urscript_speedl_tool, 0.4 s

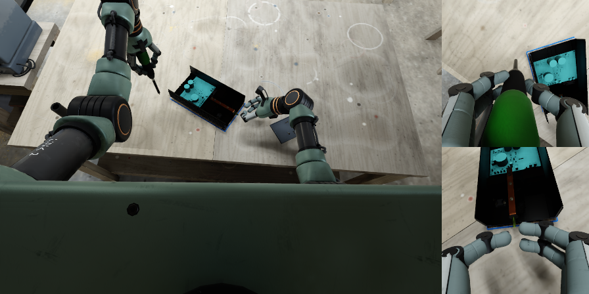R 96 738 437, -61 73 32, 58 13 81, 9, tips 0 -14 129, 12 12 131, -12 12 131. L -253 593 526, -3 100 -1, 81 3 58, 20, tips 0 19 145, 12 -16 146, -12 -19 146. Base. Camera 830, 0 93 36, 100 0 0

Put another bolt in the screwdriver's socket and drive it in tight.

speedl(in_tool([0.004, -0.003, 0.003, 0.00, -0.01, 0.00]), a=5) # right
rq_move(237) # right
set_thumb([0.000, 0.000, 0.000]) # right
set_index([0.000, 0.000, 0.000]) # right
set_middle([0.000, 0.000, 0.000]) # right
speedl(in_tool([0.004, -0.005, 0.002, 0.00, 0.00, 0.00]), a=5) # left
rq_move(245) # left
set_thumb([0.000, 0.000, 0.000]) # left
set_index([0.000, 0.000, 0.000]) # left
set_middle([0.000, 0.000, 0.000]) # left
set_base([0.000, -0.053, 0.000])
